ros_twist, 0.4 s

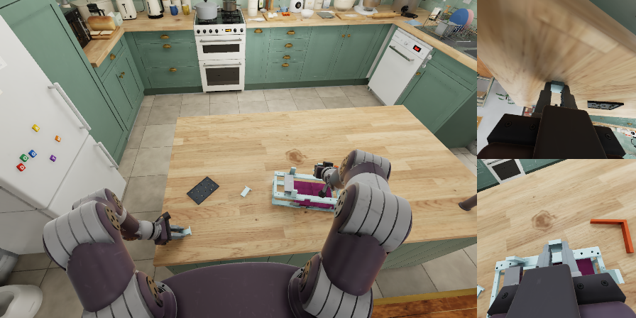R 572 -440 172, 75 -16 -65, -21 -98 0, 22. L 381 221 19, 18 -63 -76, 96 27 0, 22. Base. Camera 20 -7 934, 64 -6 -76, -9 -100 0

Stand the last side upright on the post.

right_twist: {linear: {x: -0.015, y: -0.034, z: -0.047}, angular: {x: 0.00, y: -0.01, z: -0.02}}
right_gripper: {position: 0.020}
left_twist: {linear: {x: 0.000, y: 0.001, z: 0.046}, angular: {x: 0.09, y: -0.02, z: -0.13}}
left_gripper: {position: 0.020}
cmd_vel: {linear: {x: 0.000, y: 0.000}, angular: {z: 0.000}}
